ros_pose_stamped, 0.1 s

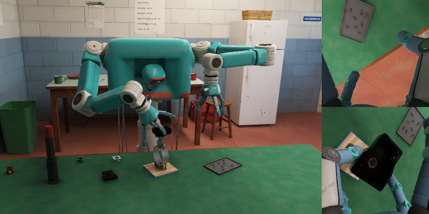R 413 28 177, -26 53 -81, 90 43 -1, 51, tips 0 -33 123, 81 0 119, 0 32 123, -86 0 117. L 357 245 239, 1 1 -100, 15 -99 0, 82, tips 0 47 123, 96 0 109, 0 -47 123, -95 0 110. Base. Camera 1522 -62 587, -96 8 -27, 8 100 1
right_pose: {position: {x: 0.4130, y: 0.0279, z: 0.1771}, orientation: {x: -0.510, y: -0.804, z: -0.161, w: 0.261}}
right_gripper: {position: 0.0512}
right_thumb: {thumb_x: 0.0000, thumb_y: -0.0329, thumb_z: 0.1231}
right_index: {index_x: 0.0814, index_y: 0.0000, index_z: 0.1187}
right_middle: {middle_x: 0.0000, middle_y: 0.0317, middle_z: 0.1226}
right_ring: {ring_x: -0.0860, ring_y: 0.0000, ring_z: 0.1169}
left_pose: {position: {x: 0.3572, y: 0.2455, z: 0.2391}, orientation: {x: -0.997, y: -0.074, z: -0.004, w: 0.003}}
left_gripper: {position: 0.0815}
left_thumb: {thumb_x: 0.0000, thumb_y: 0.0474, thumb_z: 0.1231}
left_index: {index_x: 0.0960, index_y: 0.0000, index_z: 0.1086}
left_middle: {middle_x: 0.0000, middle_y: -0.0475, middle_z: 0.1231}
left_ring: {ring_x: -0.0947, ring_y: 0.0000, ring_z: 0.1100}
base: {forward: 0.0000, left: 0.0000, turn_left: 0.000}

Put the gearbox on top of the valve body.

right_pose: {position: {x: 0.4133, y: 0.0282, z: 0.1767}, orientation: {x: -0.510, y: -0.804, z: -0.161, w: 0.261}}
right_gripper: {position: 0.0527}
right_thumb: {thumb_x: 0.0000, thumb_y: -0.0344, thumb_z: 0.1232}
right_index: {index_x: 0.0811, index_y: 0.0000, index_z: 0.1188}
right_middle: {middle_x: 0.0000, middle_y: 0.0333, middle_z: 0.1227}
right_ring: {ring_x: -0.0870, ring_y: 0.0000, ring_z: 0.1162}
left_pose: {position: {x: 0.3572, y: 0.2456, z: 0.2391}, orientation: {x: -0.997, y: -0.074, z: -0.004, w: 0.003}}
left_gripper: {position: 0.0823}
left_thumb: {thumb_x: 0.0000, thumb_y: 0.0476, thumb_z: 0.1231}
left_index: {index_x: 0.0954, index_y: 0.0000, index_z: 0.1093}
left_middle: {middle_x: 0.0000, middle_y: -0.0487, middle_z: 0.1230}
left_ring: {ring_x: -0.0968, ring_y: 0.0000, ring_z: 0.1079}
